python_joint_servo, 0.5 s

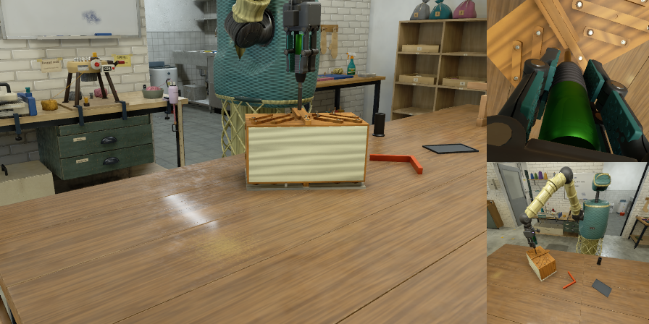R joints 145 4 -28 96 17 -53 45, 721 -491 312, -2 4 -100, 99 16 -1, 29. Torso joints 627. Base. Camera 1552 -1230 387, -79 54 -29, 56 83 -1
arm.servo_j([2.525, 0.069, -0.487, 1.683, 0.304, -0.928, 0.777])
arm.gripper.move(0.029)
torso.move(0.627)
base.move(0.000, 0.000, 0.000)

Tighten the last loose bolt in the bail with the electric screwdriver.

arm.servo_j([2.488, 0.076, -0.480, 1.609, 0.307, -0.957, 0.794])
arm.gripper.move(0.001)
